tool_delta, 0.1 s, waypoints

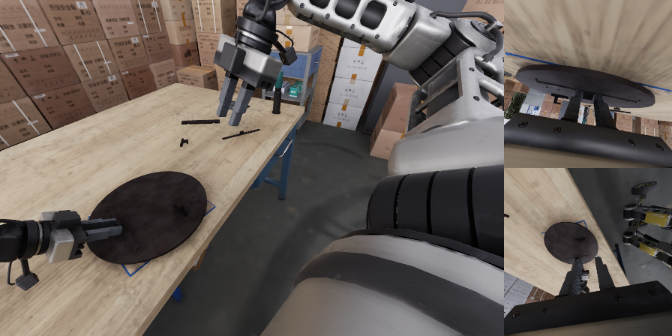R -45 168 361, -37 92 -13, 68 17 -71, 27. L -344 426 283, 49 63 60, -77 0 64, 24. Base. Head -46 40. Camera 462, 0 64 77, 100 0 0

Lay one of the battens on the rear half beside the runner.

R499500500500500500500 L489501490500501501500 B500500499 E502500
